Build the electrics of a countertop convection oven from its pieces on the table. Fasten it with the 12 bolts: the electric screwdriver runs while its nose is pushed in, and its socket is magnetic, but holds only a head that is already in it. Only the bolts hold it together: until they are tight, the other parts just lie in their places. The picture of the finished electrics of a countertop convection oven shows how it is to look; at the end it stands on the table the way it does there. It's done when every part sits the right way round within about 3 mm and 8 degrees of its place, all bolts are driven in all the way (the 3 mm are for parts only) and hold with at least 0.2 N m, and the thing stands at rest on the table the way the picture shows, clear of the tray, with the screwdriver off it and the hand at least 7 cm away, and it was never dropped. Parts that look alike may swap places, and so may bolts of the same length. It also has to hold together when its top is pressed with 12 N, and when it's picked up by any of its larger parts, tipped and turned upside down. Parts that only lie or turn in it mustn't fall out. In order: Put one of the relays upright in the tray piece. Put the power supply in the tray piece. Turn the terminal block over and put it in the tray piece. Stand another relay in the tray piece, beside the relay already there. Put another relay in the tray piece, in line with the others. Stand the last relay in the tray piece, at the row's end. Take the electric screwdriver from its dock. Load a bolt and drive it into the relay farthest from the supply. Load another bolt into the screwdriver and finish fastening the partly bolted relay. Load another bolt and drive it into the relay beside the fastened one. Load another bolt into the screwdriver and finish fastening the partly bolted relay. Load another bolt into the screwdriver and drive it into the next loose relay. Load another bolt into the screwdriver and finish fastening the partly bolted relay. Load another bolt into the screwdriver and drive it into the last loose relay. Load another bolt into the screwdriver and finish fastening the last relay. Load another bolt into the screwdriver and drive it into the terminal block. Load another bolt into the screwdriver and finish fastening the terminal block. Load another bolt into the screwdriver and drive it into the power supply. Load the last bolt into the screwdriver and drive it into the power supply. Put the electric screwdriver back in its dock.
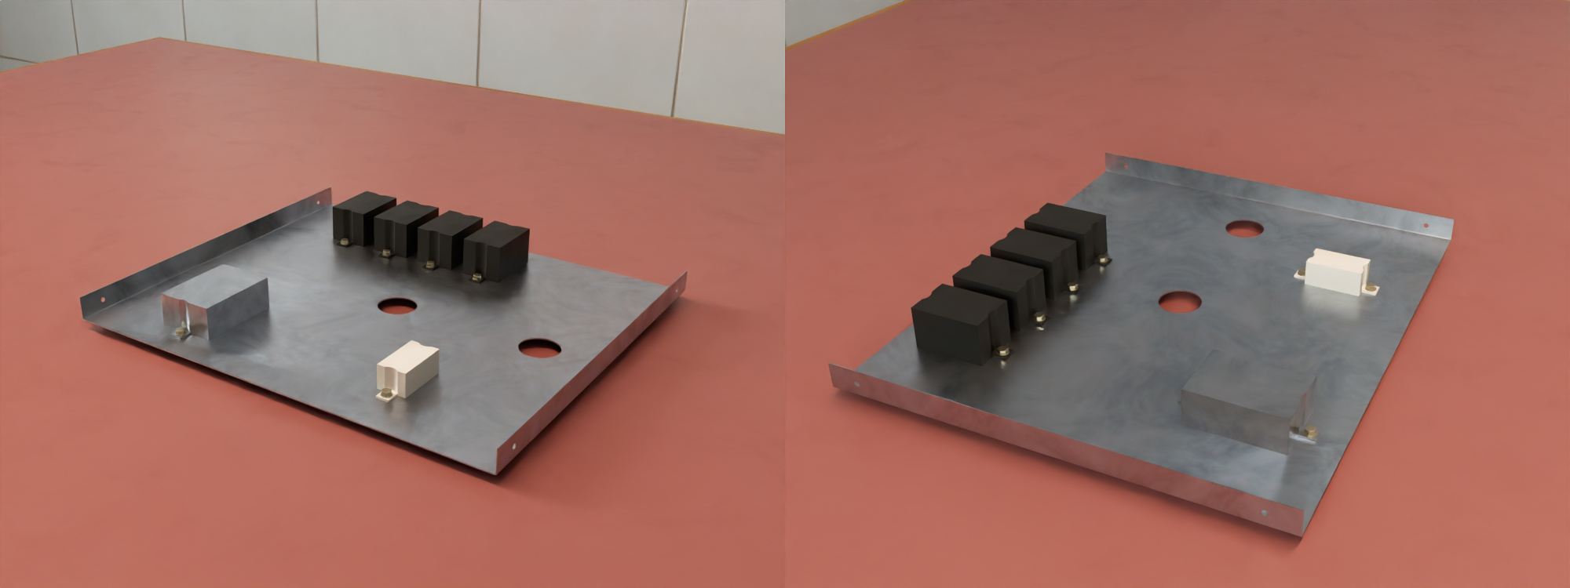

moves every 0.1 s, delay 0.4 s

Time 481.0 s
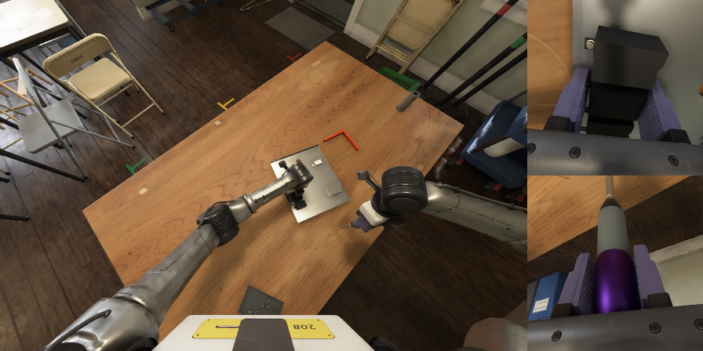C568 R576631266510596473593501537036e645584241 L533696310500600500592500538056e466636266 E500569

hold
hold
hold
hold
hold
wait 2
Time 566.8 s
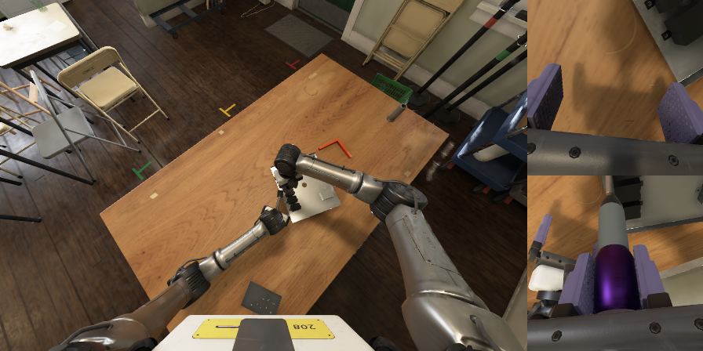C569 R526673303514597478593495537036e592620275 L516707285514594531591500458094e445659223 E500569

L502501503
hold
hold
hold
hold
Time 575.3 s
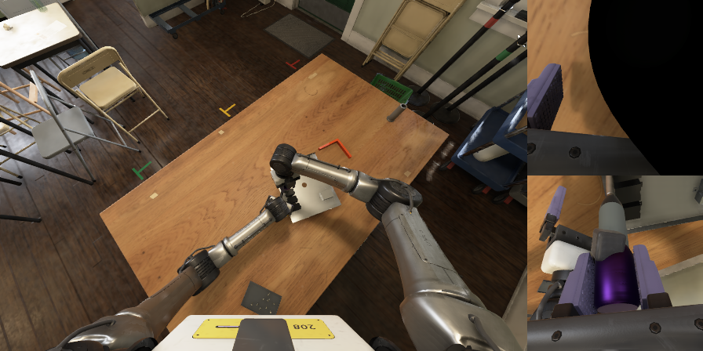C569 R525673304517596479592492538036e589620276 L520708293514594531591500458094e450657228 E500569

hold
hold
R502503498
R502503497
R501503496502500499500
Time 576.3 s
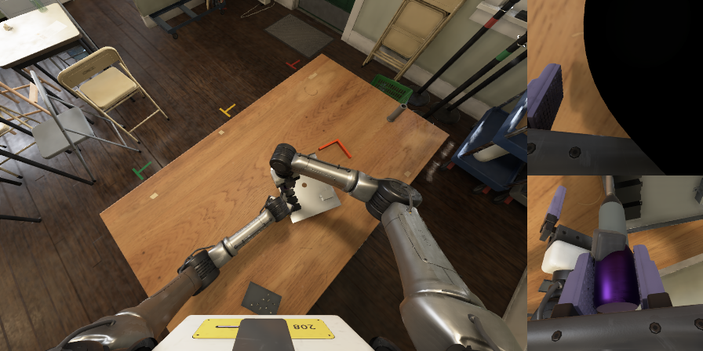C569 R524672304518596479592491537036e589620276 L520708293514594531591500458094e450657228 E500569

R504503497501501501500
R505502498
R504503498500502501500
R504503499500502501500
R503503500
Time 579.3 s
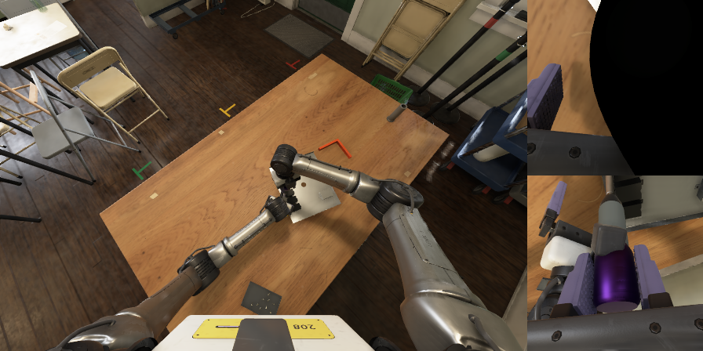C569 R525672303516596479592494539037e590620275 L520708293514594531591500458094e450657228 E500569

R501502501501501498500
R501502501501501498500
R501502501501500498500
R500502500502500497500
R500502499
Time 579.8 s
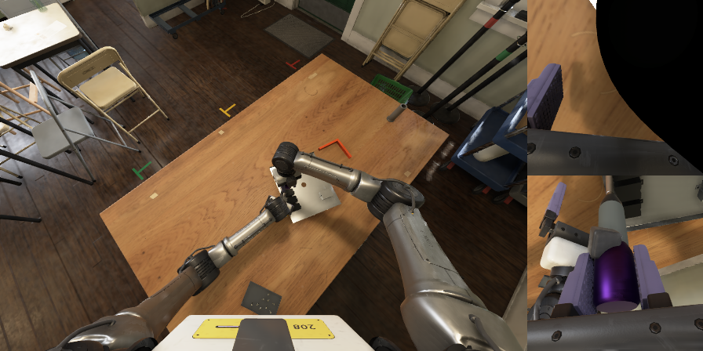C569 R525672304515596477593495538036e589620276 L520708293514594531591500458094e450657228 E500569

R500502499502500497500
R500503499503500497500
R500503498
R500502497504500498500
R502502497
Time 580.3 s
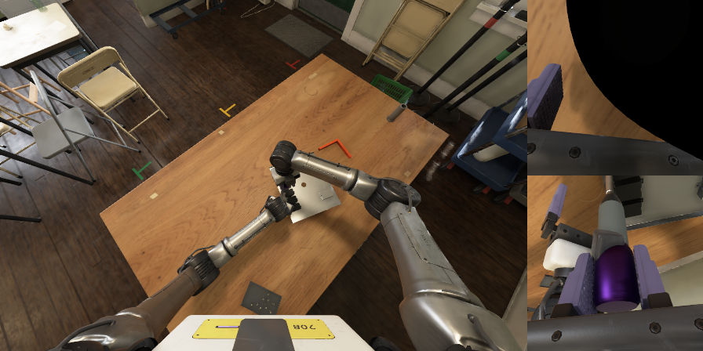C569 R524672305517595475593493537036e588620277 L520708293514594531591500458094e450657228 E500569

R503503498503500499500
R503503498503500499500
R503503498
R503502498503500499500
R503502499
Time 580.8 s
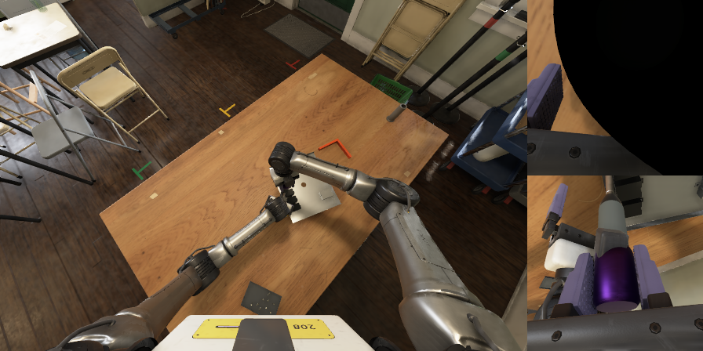C569 R524672304517596477593492537036e588620276 L520708293515594531591500458094e450657228 E500569

hold
hold
hold
hold
hold
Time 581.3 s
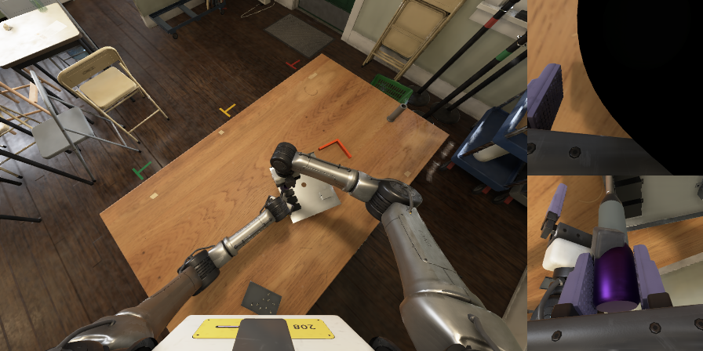C569 R524672304516596477593493537036e589620276 L520708293514594531591500458094e450657228 E500569

R502504499
R503503499
hold
hold
hold
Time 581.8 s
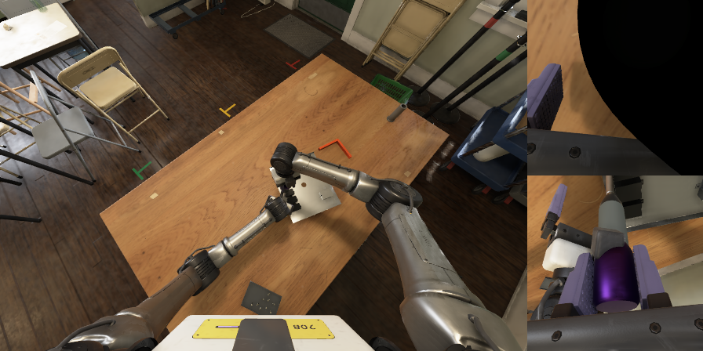C569 R524672304516596478593493537036e589620276 L520708293514594531591500458094e450657228 E500569

hold
hold
hold
hold
hold
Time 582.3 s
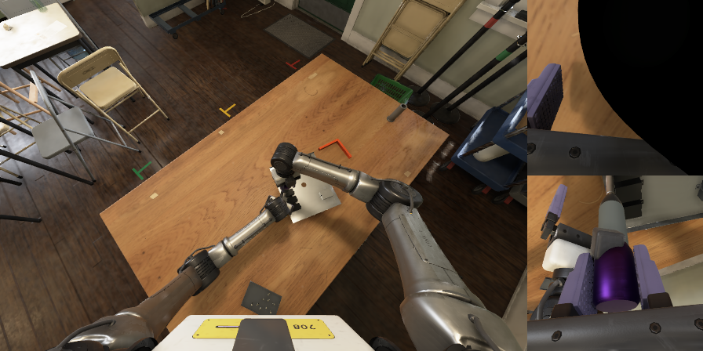C569 R524672304516596478593493537036e589620276 L520708293514594531591500458094e450657228 E500569

hold
hold
hold
hold
hold
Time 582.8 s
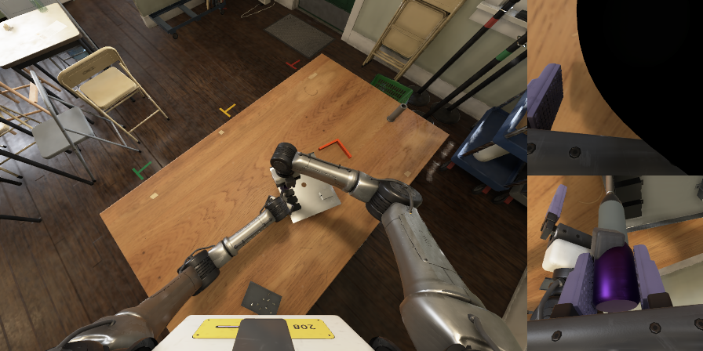C569 R524672304516596478593493537036e589620276 L520708293514594531591500458094e450657228 E500569

hold
hold
hold
hold
hold
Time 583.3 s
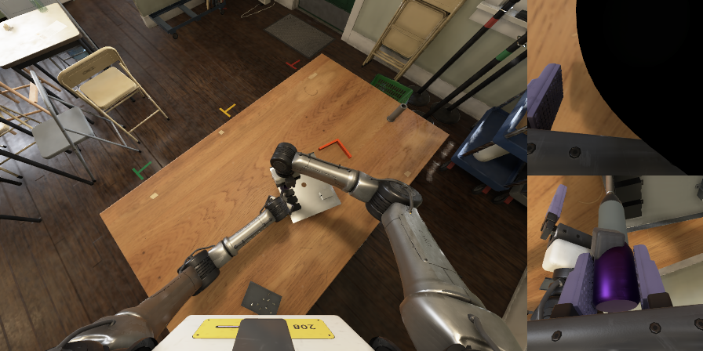C569 R524672304516596478593493537036e589620276 L520708293514594531591500458094e450657228 E500569

hold
hold
hold
hold
hold
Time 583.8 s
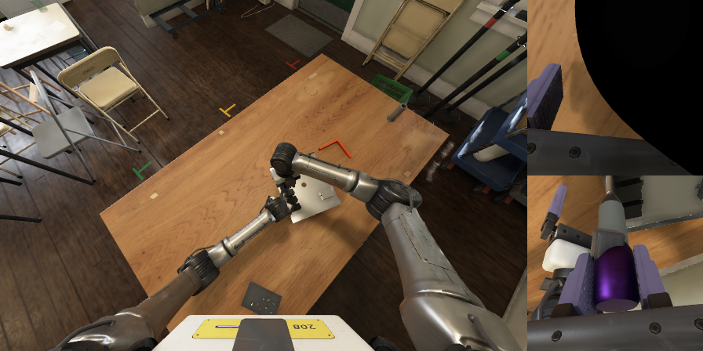C569 R524672304516596478593493537036e589620276 L520708293514594531591500458094e450657228 E500569

hold
hold
hold
hold
hold
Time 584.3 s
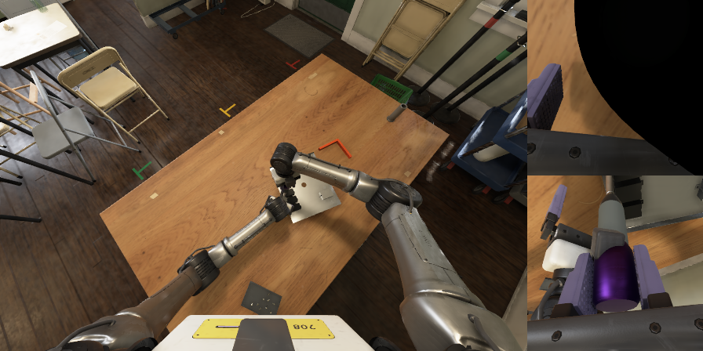C569 R524672304516596478593493537036e589620276 L520708293514594531591500458094e450657228 E500569

hold
hold
hold
hold
hold
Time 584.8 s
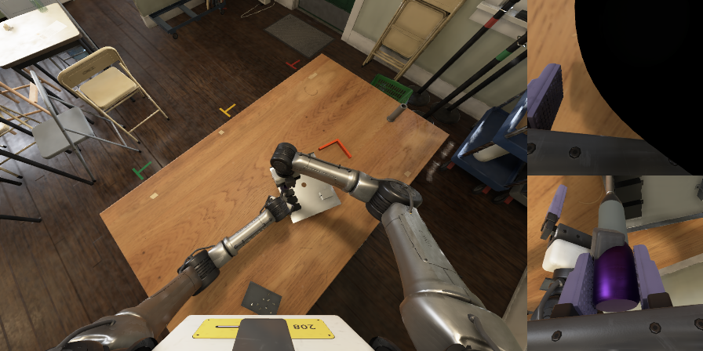C569 R524672304516596478593493537036e589620276 L520708293514594531591500458094e450657228 E500569

hold
hold
hold
hold
hold
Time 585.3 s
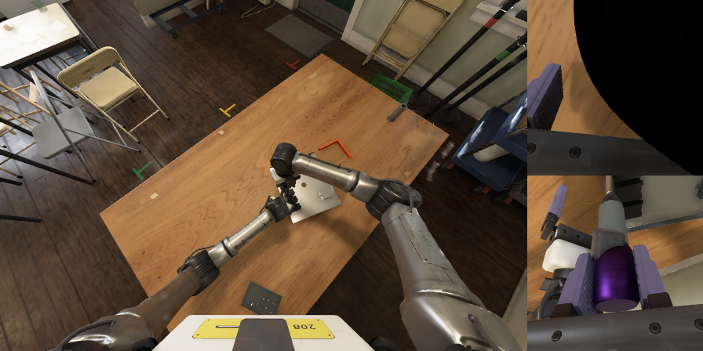C569 R524672304516596478593493537036e589620276 L520708293514594531591500458094e450657228 E500569

hold
hold
hold
hold
hold
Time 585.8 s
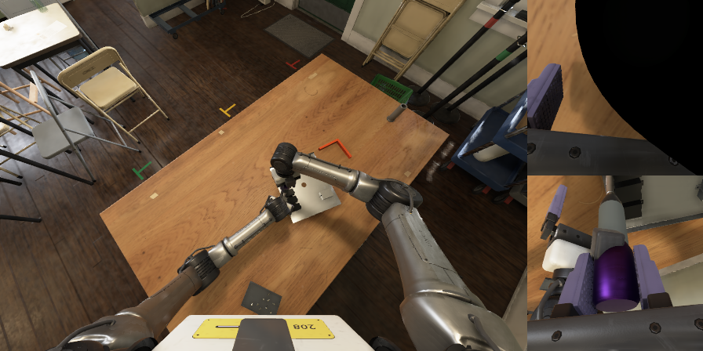C569 R524672304516596478593493537036e589620276 L520708293514594531591500458094e450657228 E500569

hold
hold
hold
hold
hold
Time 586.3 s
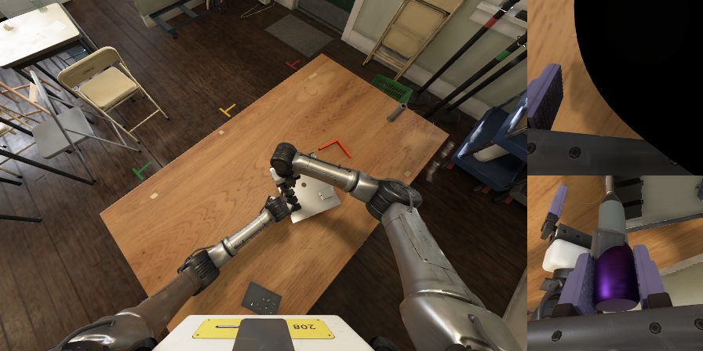C569 R524672304516596478593493537036e589620276 L520708293514594531591500458094e450657228 E500569

hold
hold
hold
hold
hold
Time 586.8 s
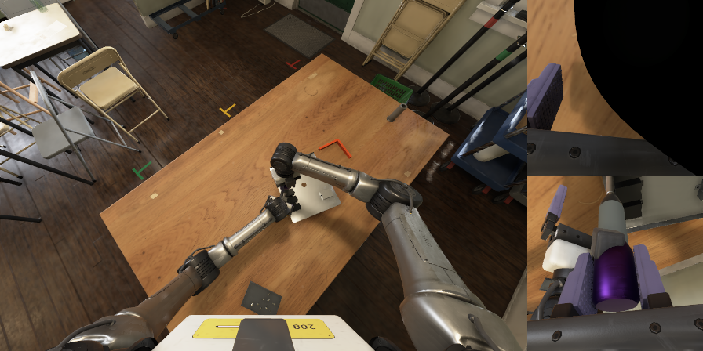C569 R524672304516596478593493537036e589620276 L520708293514594531591500458094e450657228 E500569

hold
hold
hold
hold
hold
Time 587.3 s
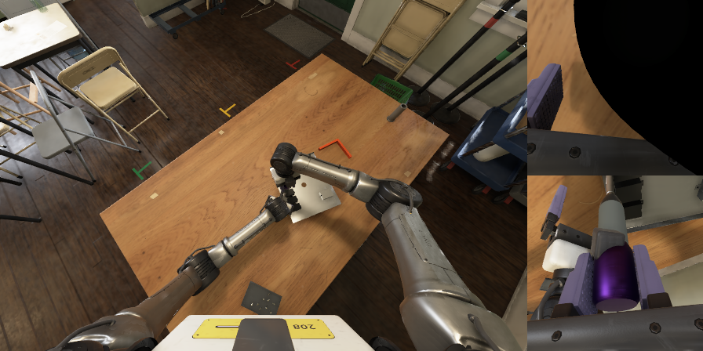C569 R524672304516596478593493537036e589620276 L520708293514594531591500458094e450657228 E500569

hold
hold
hold
hold
hold
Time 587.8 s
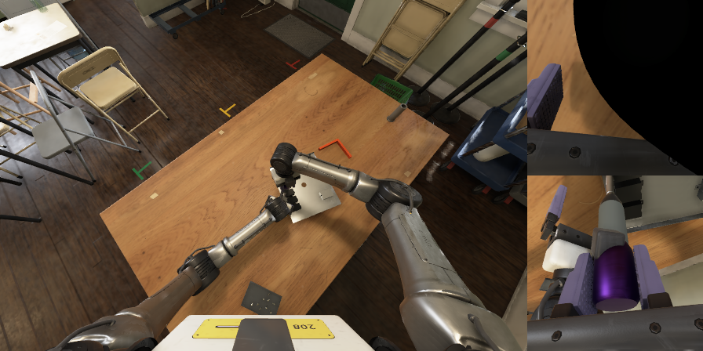C569 R524672304516596478593493537036e589620276 L520708293514594531591500458094e450657228 E500569

hold
hold
hold
hold
hold
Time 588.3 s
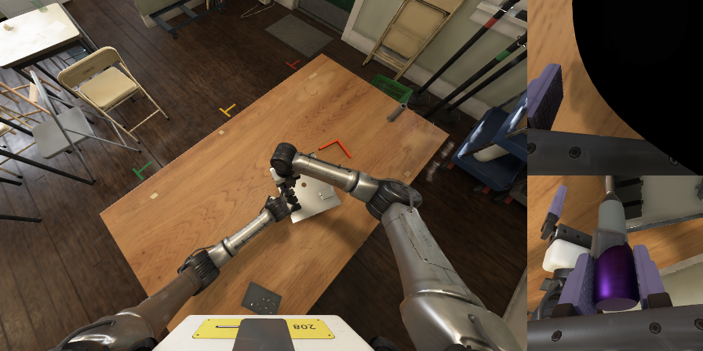C569 R524672304516596478593493537036e589620276 L520708293514594531591500458094e450657228 E500569

hold
hold
hold
hold
hold
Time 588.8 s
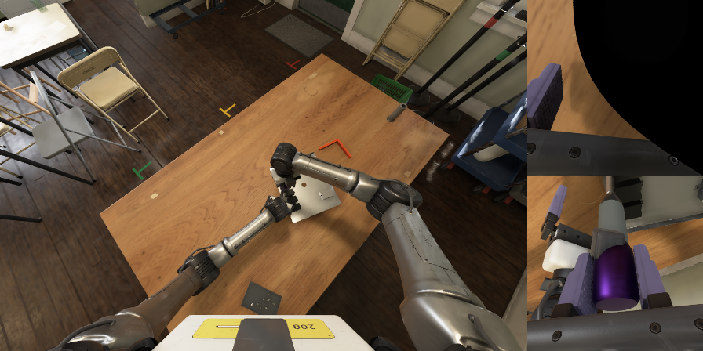C569 R524672304516596478593493537036e589620276 L520708293514594531591500458094e450657228 E500569

hold
hold
hold
hold
hold
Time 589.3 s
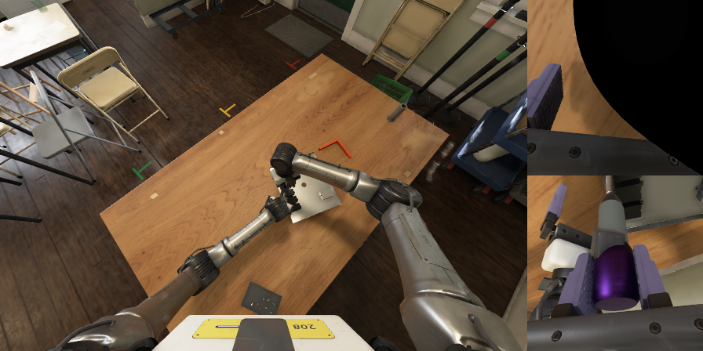C569 R525672304516596478593493537036e589620276 L520708293514594531591500458094e450657228 E500569

hold
hold
hold
hold
hold
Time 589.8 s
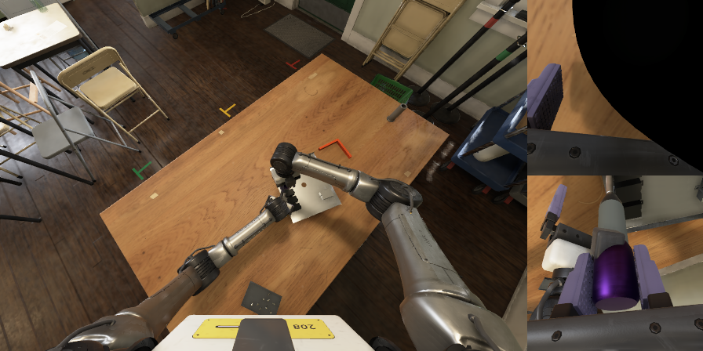C569 R524672304516596478593493537036e589620276 L520708293514594531591500458094e450657228 E500569

hold
hold
hold
hold
hold
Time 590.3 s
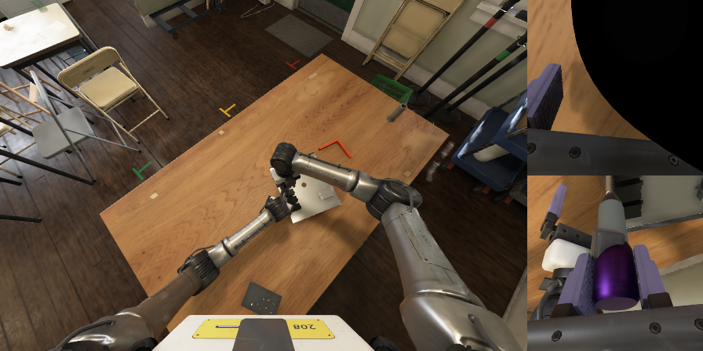C569 R524672304516596478593493537036e589620276 L520708293514594531591500458094e450657228 E500569

hold
hold
hold
hold
hold
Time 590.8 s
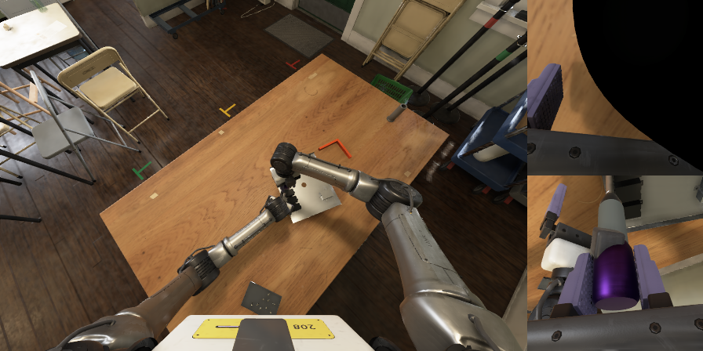C569 R525672304516596477592494538037e589620276 L520708293514594531591500458094e450657228 E500569

hold
hold
hold
R500503498503501498509
R500503498
